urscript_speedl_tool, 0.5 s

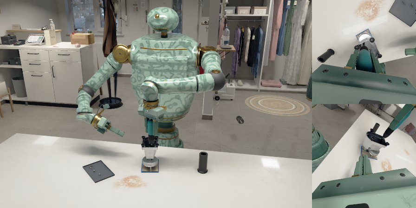R -173 607 1203, 88 46 -16, 13 -55 -83, 2. L -23 542 1103, 0 100 0, -76 0 65, 34. Base. Camera 735, 0 35 94, 100 0 0

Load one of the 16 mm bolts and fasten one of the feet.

speedl(in_tool([0.076, -0.028, 0.002, -0.20, 0.50, 1.02]), a=5) # right
rq_move(255) # right
speedl(in_tool([-0.001, -0.001, 0.000, 0.00, 0.00, 0.00]), a=5) # left
rq_move(198) # left
set_base([0.000, 0.000, 0.000])
